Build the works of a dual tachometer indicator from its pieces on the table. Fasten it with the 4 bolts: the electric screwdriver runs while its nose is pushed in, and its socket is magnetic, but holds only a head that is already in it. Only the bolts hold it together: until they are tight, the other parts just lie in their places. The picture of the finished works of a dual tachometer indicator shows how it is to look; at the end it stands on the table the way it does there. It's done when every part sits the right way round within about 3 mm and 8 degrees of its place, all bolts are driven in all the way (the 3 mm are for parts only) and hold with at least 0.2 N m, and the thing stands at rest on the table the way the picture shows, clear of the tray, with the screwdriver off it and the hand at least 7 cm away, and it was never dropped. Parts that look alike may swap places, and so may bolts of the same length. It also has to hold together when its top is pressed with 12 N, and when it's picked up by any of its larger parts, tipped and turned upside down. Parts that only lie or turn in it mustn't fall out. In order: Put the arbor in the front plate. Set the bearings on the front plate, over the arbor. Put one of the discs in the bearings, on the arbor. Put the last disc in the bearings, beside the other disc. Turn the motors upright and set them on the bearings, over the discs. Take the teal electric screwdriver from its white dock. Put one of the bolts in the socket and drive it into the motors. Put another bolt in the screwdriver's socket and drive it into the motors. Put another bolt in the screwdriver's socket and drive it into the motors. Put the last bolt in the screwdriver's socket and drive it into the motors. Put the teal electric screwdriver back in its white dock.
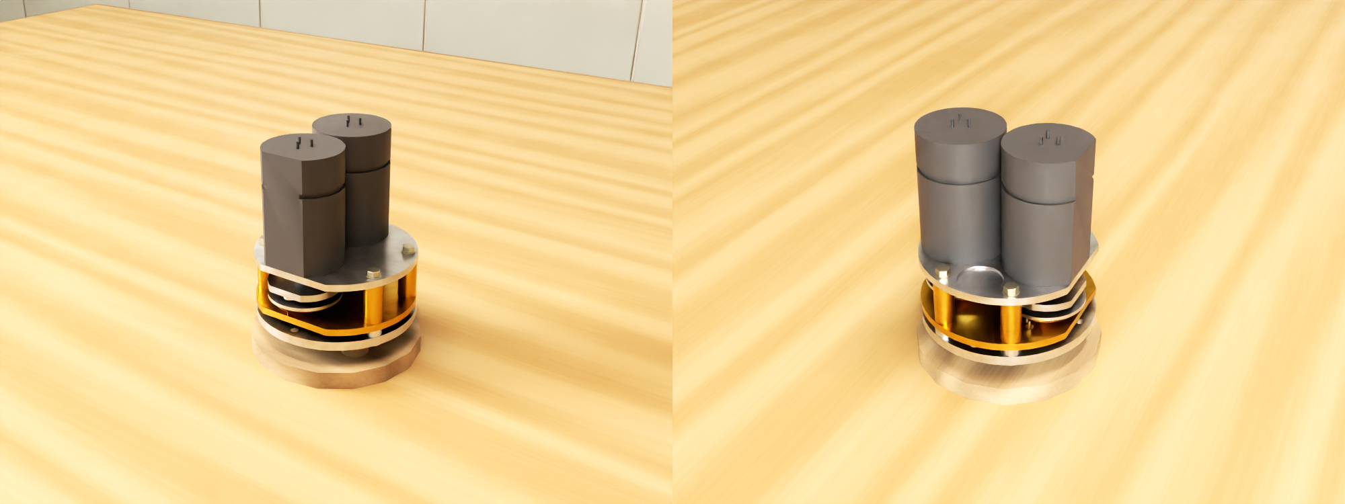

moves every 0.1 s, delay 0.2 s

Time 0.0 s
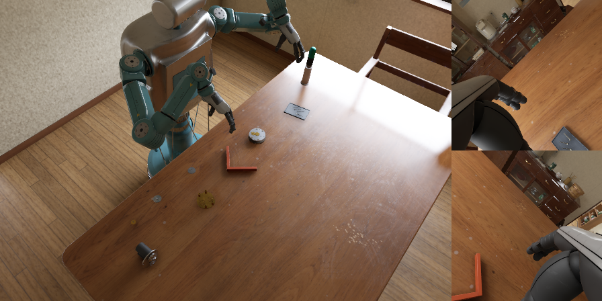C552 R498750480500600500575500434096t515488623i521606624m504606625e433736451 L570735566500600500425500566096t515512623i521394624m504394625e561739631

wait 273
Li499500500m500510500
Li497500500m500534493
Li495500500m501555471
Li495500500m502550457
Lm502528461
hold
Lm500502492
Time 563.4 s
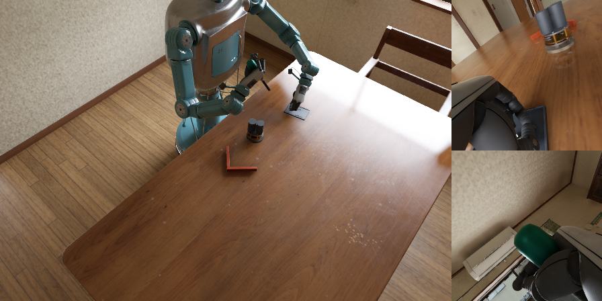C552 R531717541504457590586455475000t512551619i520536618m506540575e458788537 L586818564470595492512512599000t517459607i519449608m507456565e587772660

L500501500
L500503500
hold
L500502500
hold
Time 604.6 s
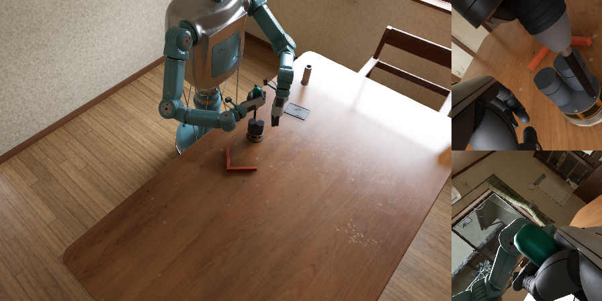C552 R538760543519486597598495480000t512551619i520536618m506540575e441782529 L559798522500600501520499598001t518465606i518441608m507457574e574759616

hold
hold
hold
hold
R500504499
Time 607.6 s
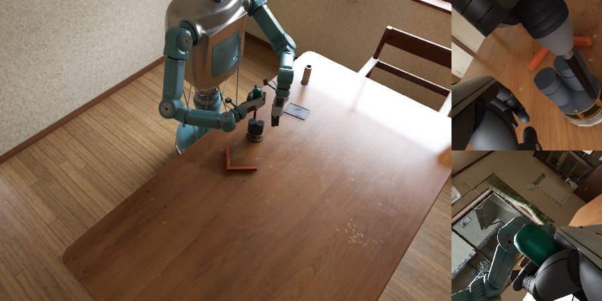C552 R538761543519486597598495480000t512551619i520536618m506540575e441782529 L559798522500600501520499598001t518465606i518441608m507457574e574759616

hold
hold
R500504500
hold
hold
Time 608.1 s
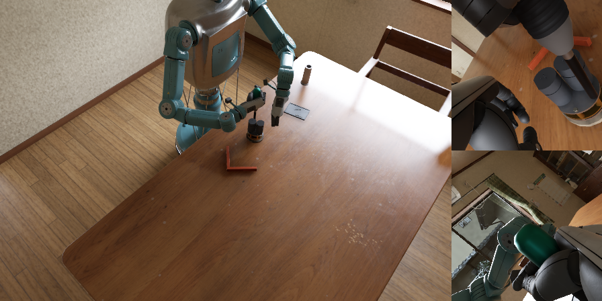C552 R538761543519486597598495480000t512551619i520536618m506540575e441782529 L559798522500600501520499598001t518465606i518441608m507457574e574759616

hold
R500504499
hold
hold
hold
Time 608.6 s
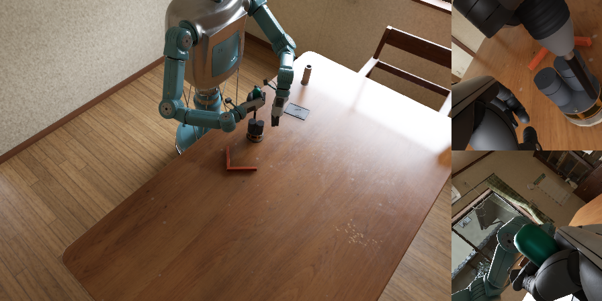C552 R538762542519486597598495480000t512551619i520536618m506540575e441782529 L559798522500600501520499598001t518465606i518441608m507457574e574759616

hold
hold
hold
R500504500
hold
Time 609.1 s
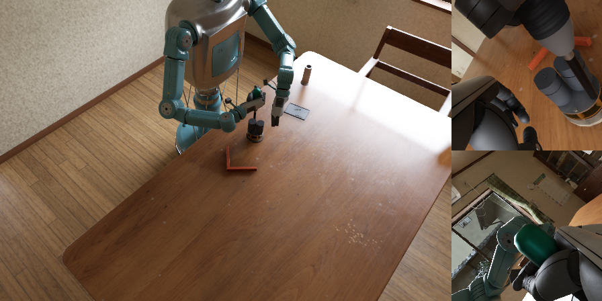C552 R538762542519486597598495480000t512551619i520536618m506540575e441782529 L559798522500600501520499598001t518465606i518441608m507457574e574759616

hold
hold
R501504500
hold
hold
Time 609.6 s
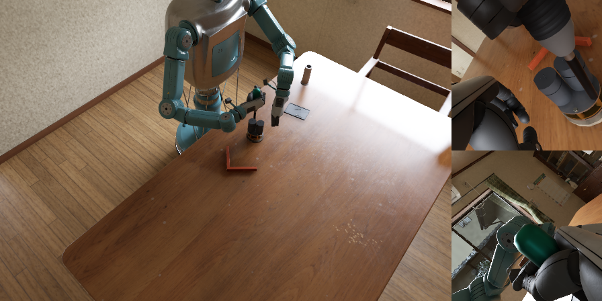C552 R538762543519486597598495480000t512551619i520536618m506540575e441782530 L559798522500600501520499598001t518465606i518441608m507457574e574759616

hold
hold
hold
hold
hold
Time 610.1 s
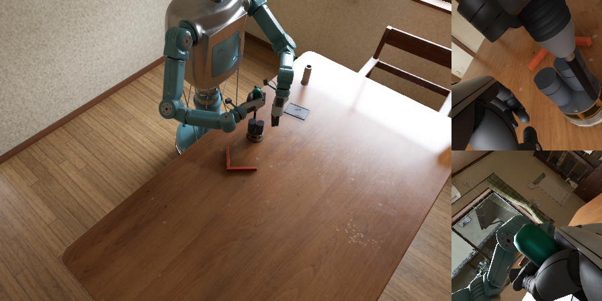C552 R538762543519486597598495480000t512551619i520536618m506540575e441782529 L559798522500600501520499598001t518465606i518441608m507457574e574759616

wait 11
R500502499
R500501499
hold
R501501500
R501501500
hold
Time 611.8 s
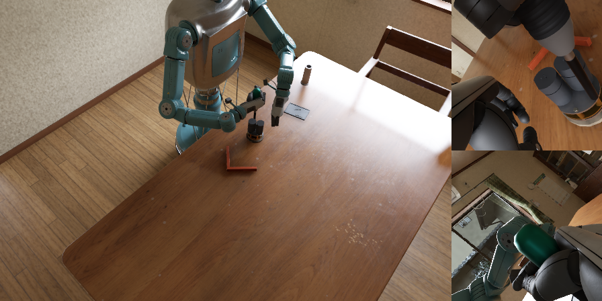C552 R538761543519486597598495480000t512551619i520536618m506540575e441782529 L559798522500600501520499598001t518465606i518441608m507457574e574759616

R500503499
R500505499
R500506499
R500506500
hold
hold
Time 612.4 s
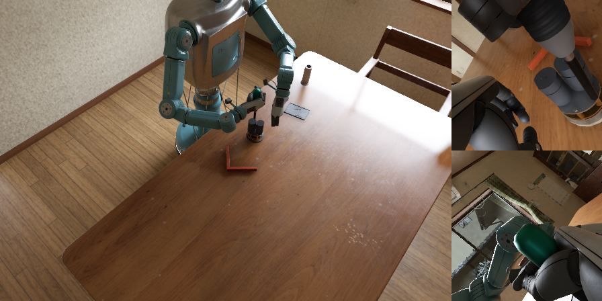C552 R538762542519486597598495481000t512551619i520536618m507540575e441782530 L559798522500600501520499598001t518465606i518441608m507457574e574759616

hold
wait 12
R500503500
R501502500
R501499500
R500496500
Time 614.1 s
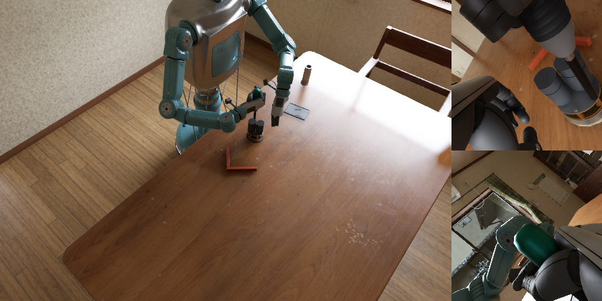C552 R538762543519486597598495480000t512551619i520536618m507540575e441782530 L559798522500600501520499598001t518465606i518441608m507457574e574759616

R499491499
R499484499
R500477501e498492491
R500475502
R500475500
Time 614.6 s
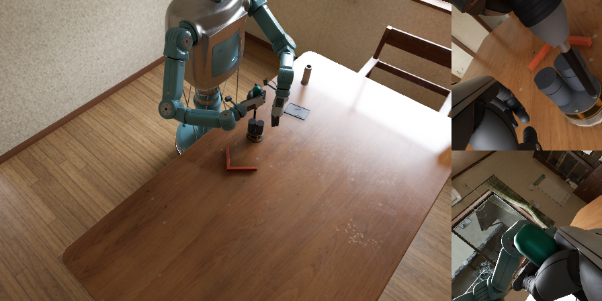C552 R538756542519485597598495480000t512551619i520536618m506540575e440781528 L559798522500600501520499598001t518465606i518441608m507457574e574759616

R499477499
R500482500
R500488500
R501494500
hold
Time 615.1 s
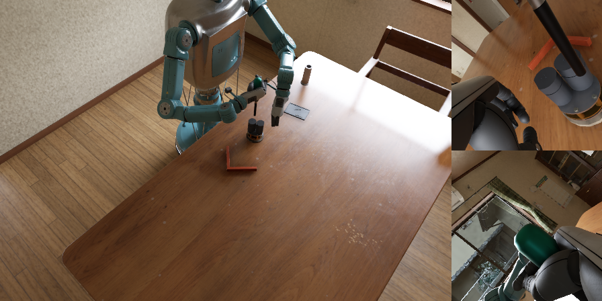C552 R538746543519485597598495480000t512551619i520536618m506540575e440778524 L559798522500600501520499598001t518465606i518441608m507457574e574759616

hold
hold
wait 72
R499496500 L503498501
R499492501500500499500 L507495502
R499486501501500497500 L513495506500499501500
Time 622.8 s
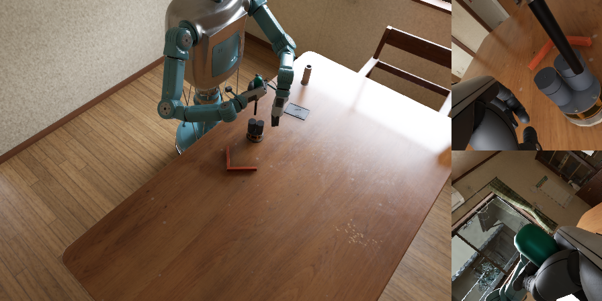C552 R538745542519485597598495480000t512551619i520536618m506540575e441777524 L559798522500600501520499598001t518465606i518441608m507457574e575759616

R499481501502499495500 L517498511501498502500
R498477501504499492500 L522505518501497503500
R496476502506499489500 L525511524501496505500
R496476503507499487500 L529514529502496506500
R496476503508499486500 L532514531502495506500
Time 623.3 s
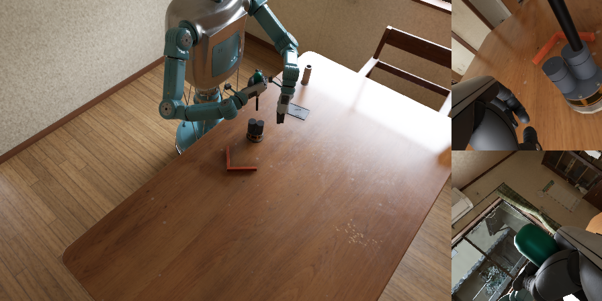C552 R537736543517478596597487480000t512551619i520536618m506540575e444779525 L567798528497600501517499599001t518465606i518441608m507457574e580761623

R496477503508498485500 L533512532502495506500
R496477503508498485500 L534509531502495507500
R497478502507499487500e518509513 L535507531502496507500
R498481502507499488500 L536507530502496506500
R498485502505499491500 L537509530502495506500
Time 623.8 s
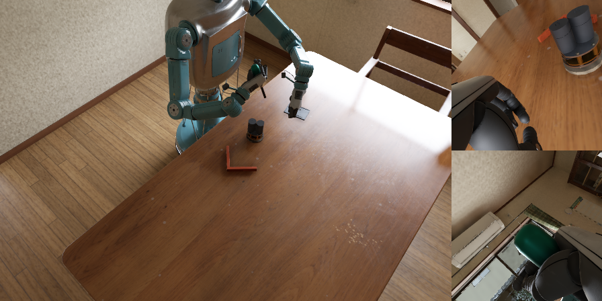C552 R535724544507461592592466479000t512551619i520536618m506540575e453785533 L583804544485599504508498600001t518465606i518441608m507457574e587765638

R498490502503499494500 L537511530502495506500
R498494501 L533513527502496506500
L527513523501496505500
R500499500500500499500 L519511517501497503500
L513508512501498502500
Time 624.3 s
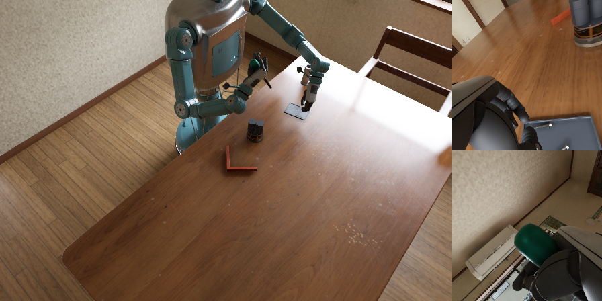C552 R534718544501455589588457477000t512551619i520536618m506540575e457787536 L599808558475597505501495600001t518465606i518441608m507457574e590765647

L507504506
hold
hold
hold
L500500500
hold
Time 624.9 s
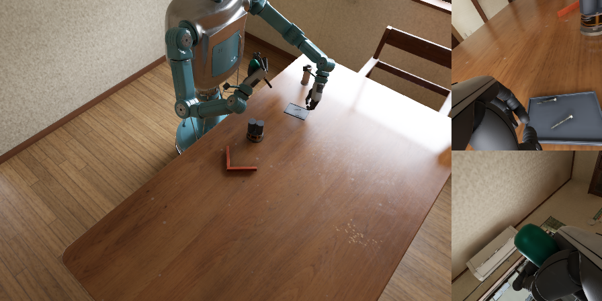C552 R534718544501454589587457477000t512551619i520536618m506540575e458787536 L606812563472596505498494600001t518465606i518441608m507457574e591765649

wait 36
L498501500
L495502500
L490504500
L485507501
L482509502499499501500
L481510501
L483510501500499500500e497506507
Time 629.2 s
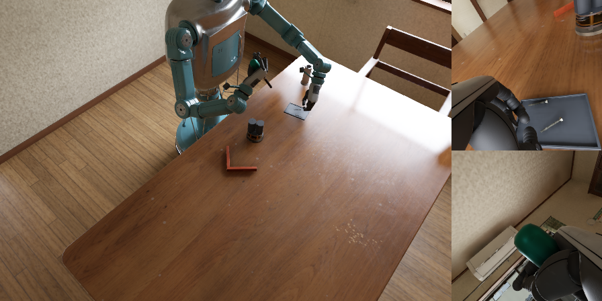C552 R534718544501454589587457477000t512551619i520536618m506540575e458787536 L600815563471596505498495600001t518465606i518441608m507457574e589768652

L488511501
L494509500
L497507500
L499504500
L500502500
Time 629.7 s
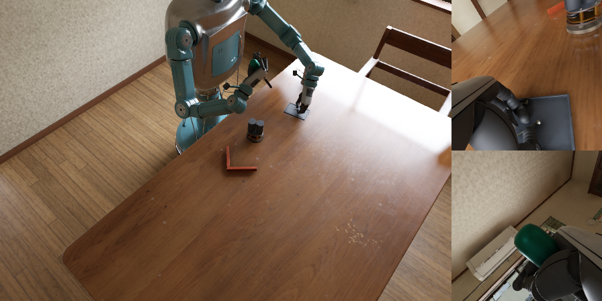C552 R534718544501454589587457477000t512551619i520536618m506540575e458787536 L594819563471596504497495600001t518465606i518441608m507457574e588771654

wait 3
Li499499501
hold
hold
L500502501
L500504501
L500505501
Li499498502
L500505502
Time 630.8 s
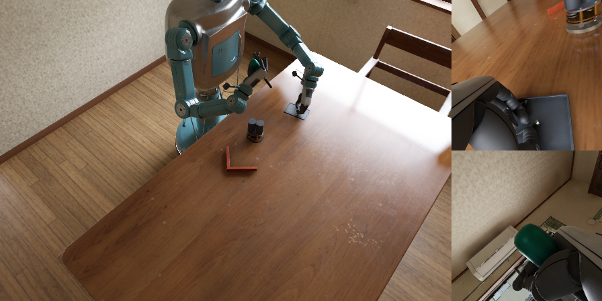C552 R534718544501454589587457477000t512551619i520536618m506540575e458787536 L594820563471596503497495600001t518465606i518442607m507457574e587771653

hold
Lt500499500i500500502
Lt500498499i500501500
Lt500495498i501504499m500500498
Lt500492496i501507497m500500497
L500504502m500500497
Lt500495498m500500497
Li501504499m500500497
L500504501t501495499m500500497
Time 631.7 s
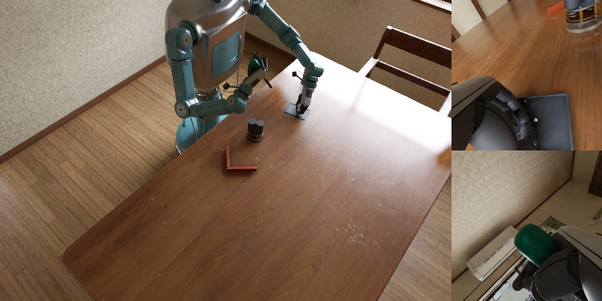C552 R534718544501454589587457477000t512551619i520536618m506540575e458787536 L594820563471596504497495600000t518460604i519446605m507457570e587771653

Li501505498m500500497
Lm500500497
Lt500495498m500500497
Lm500500497
Lm500499498
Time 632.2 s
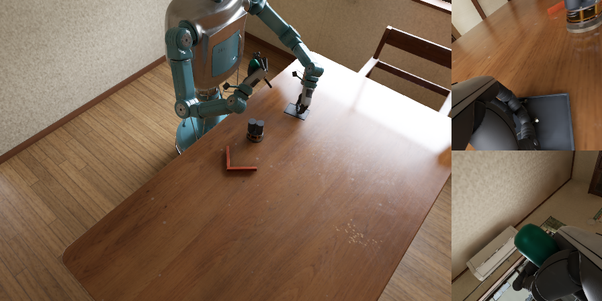C552 R534718544501454589587457477000t512551619i520536618m506540575e458787536 L594820563471596504497495600000t518460604i520446606m507457566e587771653

hold
Lm500499499
Lm500499499e490510497
hold
L499503501t500496499i500503499
L499502502t500498500i500501500m500499499
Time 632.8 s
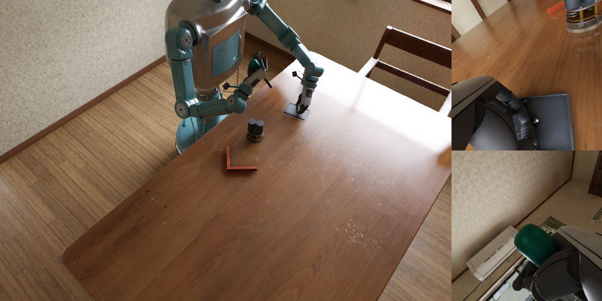C552 R534718544501454589587457477000t512551619i520536618m506540575e458787536 L594820563471596503497495600000t518460604i520446606m507455563e585773653

L499498502t500500501i500500501m499500500
L499494502m500500502
L499490500t500499500i500502500m500501503
L500488500
L501490500
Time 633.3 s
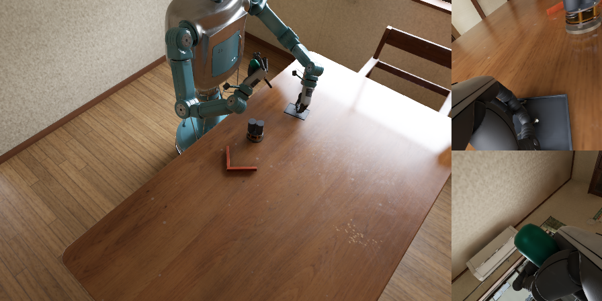C552 R534718544501454589587457477000t512551619i520536618m506540575e458787536 L594818564471596504497495600000t518460605i519446607m507455564e586773653

L501493500m500500501
L499496499t500498499
hold
hold
hold
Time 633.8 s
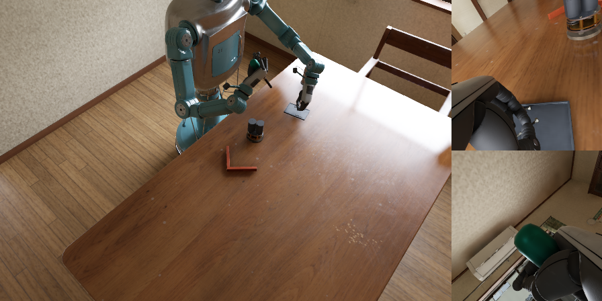C552 R534718544501454589587457477000t512551619i520536618m506540575e458787536 L594815564471596504497495600000t518460606i519446607m507456566e586772653

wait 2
L500499500499499501500
L497497500498498503500
L493495500497497506500
L488491499496495510500
R501500502 L484486499494493514500
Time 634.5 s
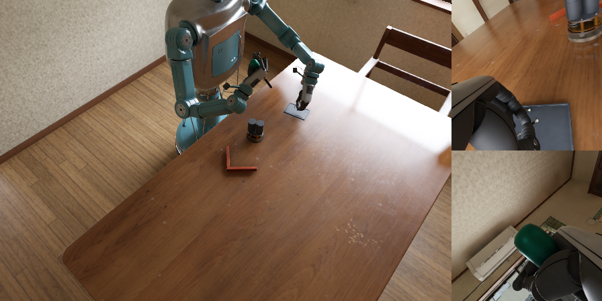C552 R534718544501454589587457477000t512551619i520536618m506540575e458787536 L593814563468595502496496600000t518460606i519446607m507456566e586773654

R504502506 L480482499492491518500
R509504512e503501503 L479480500491490520500
R516507519 L481479502491489521500
R522509525 L484477503491488521500
R528512532 L488475506492488521500
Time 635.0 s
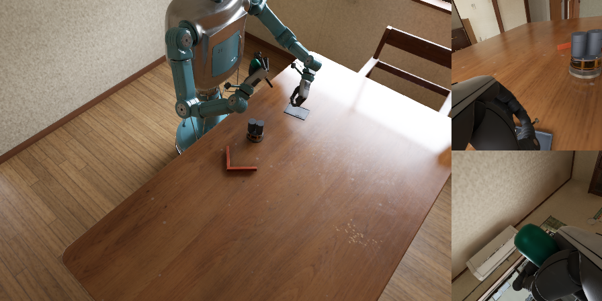C552 R536719547501454589587457477000t512551619i520536618m506540575e459788538 L583805562444581484481506598000t518460606i519446607m507456566e581778661

R530513536 L491473508492488521500
R528512533 L494472510492488521500
R523510527 L496472512492489521500
R516507519 L498475512493490519500
R510504512 L500479510494491515500
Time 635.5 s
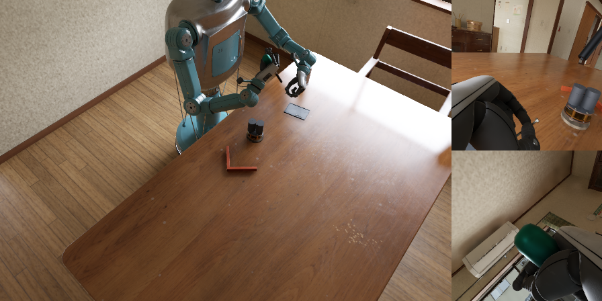C552 R550725563500454589587456477000t512551619i520536618m506540575e469791548 L577790565425552459457508590000t518460605i519446607m507456566e574784672

R505502506 L500485508496494511500
L500491505498497507500
L500496502
L500499501499499501500t500499500
hold
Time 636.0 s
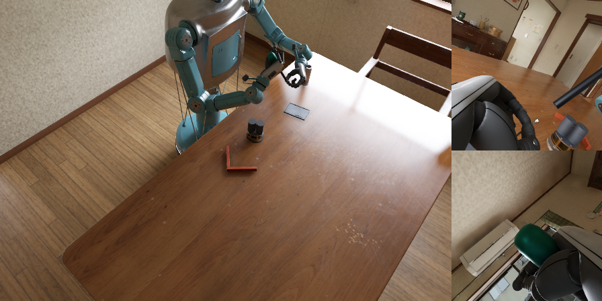C552 R554727568501454589587457477000t512551619i520536618m506540575e471791550 L577781569421532447445504584000t518459605i519446607m507456566e570786677

L499500500500500500500
hold
hold
hold
hold
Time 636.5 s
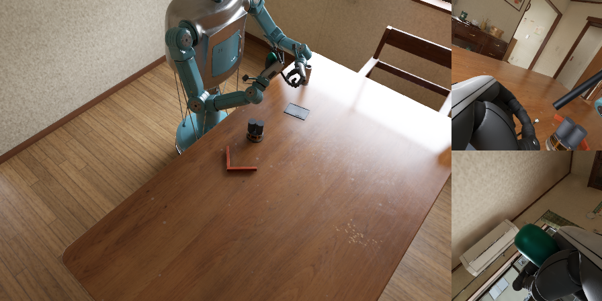C552 R554727568501454589587457477000t512551619i520536618m506540575e471791550 L576781569422532447445504583000t518459606i519446607m507456566e569786678

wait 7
Li501502499
hold
Li500502499
Lt500498499
hold
hold
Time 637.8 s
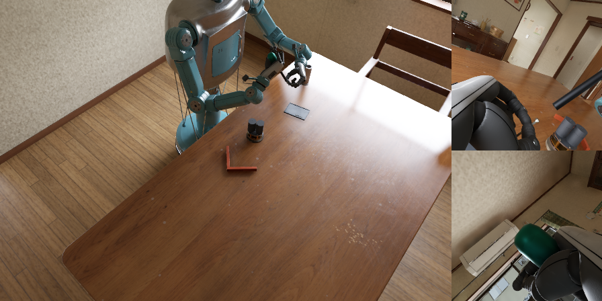C552 R554727568501454589587457477000t512551619i520536618m506540575e471791550 L576781569422532447445504583000t518460606i519447607m507456566e570786678

L500500500500501500500
L500499499501504502500
L500498498503508504500
L500498498505512506500
L500498498506516507500
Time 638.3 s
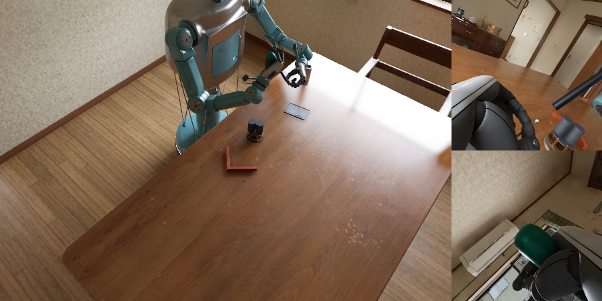C552 R554727568501454589587457477000t512551619i520536618m506540575e471791550 L576781569418531452450501586000t518460606i519446607m507456566e572785675

L499497498506517508500
L499496497506517508500
L499496497506517508500
L498497497506517508500
L498498497506517508500
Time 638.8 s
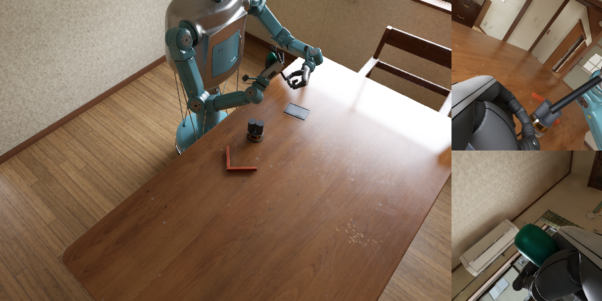C552 R554727568501454589587457477000t512551619i520536618m506540575e471791550 L575779568404521481478486597000t518459606i519447607m507456566e580779662

L498497497505516507500
L498498497504513506500
L499499498503509504500
hold
L500499500501501500500
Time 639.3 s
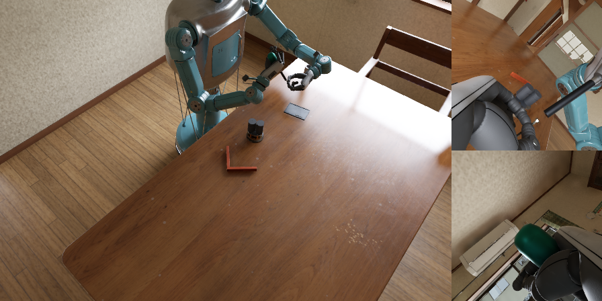C552 R554727568501454589587457477000t512551619i520536618m506540575e471791550 L574777568401510507505477597000t518459606i519447607m507456566e584773648

L499500500
hold
hold
hold
hold
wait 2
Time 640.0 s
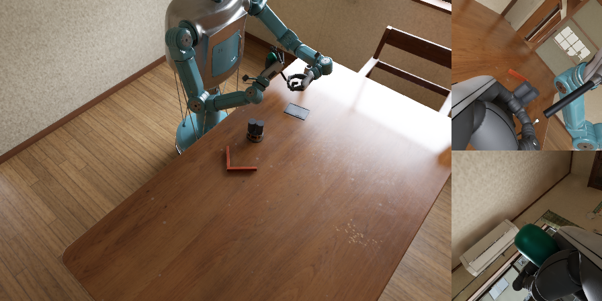C552 R554727568501454589587457477000t512551619i520536618m506540575e471791550 L574777568401510508505476597000t518459606i519447607m507456566e584773648

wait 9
L499499500498500503500t500497499i501504498
L498496499494501509500t500495498i501506497m500500499
L497495498493501510500m500500498
L498496498t500494497
L498497499m500499498
L499497499i501506496
L498498499
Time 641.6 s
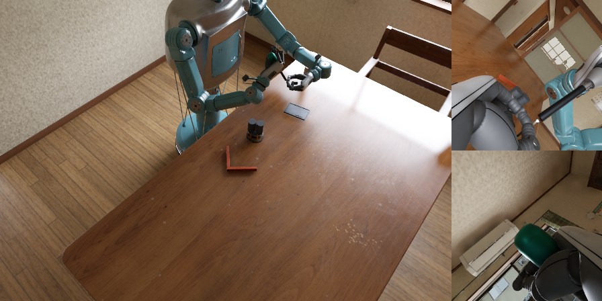C552 R554727568501454589587457477000t512551619i520536618m506540575e471791550 L573775567400500509508484598000t518459606i519447608m507455564e582774646

hold
L498500500
L498501499
hold
L499501499
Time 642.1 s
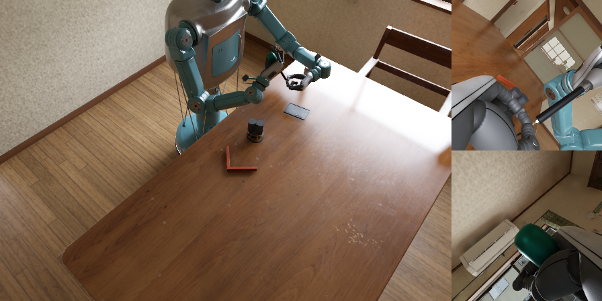C552 R554727568501454589587457477000t512551619i520536618m506540575e471791550 L572775567400500509508484598000t517459606i519447608m507455563e582775646

L499500499501500498500
L500499500503500494500
L501498501505500491500
L502498502506500490500
R500499500 L502498501506500489500
